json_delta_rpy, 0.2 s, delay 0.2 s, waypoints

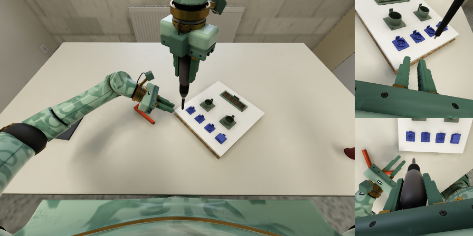R 457 -21 284, 0 1 -100, -57 -82 -1, 34. L 487 27 90, -9 -84 -54, -100 8 5, 15. Base. Head 0 58. Camera 171 0 519, 53 0 -85, 0 -100 0

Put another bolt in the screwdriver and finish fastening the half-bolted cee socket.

{"right": {"position": {"x": 45.2, "y": -86.5, "z": -7.5}, "rotation": {"roll": 0.0, "pitch": -0.2, "yaw": -0.1}, "grip": 0.00}, "left": {"position": {"x": 24.4, "y": -28.8, "z": -34.0}, "rotation": {"roll": 3.3, "pitch": -3.2, "yaw": 13.8}}, "base": {"forward": 0.1, "left": 0.1, "turn_left": 0.0}, "head": {"pan": 0.2, "tilt": 0.0}}
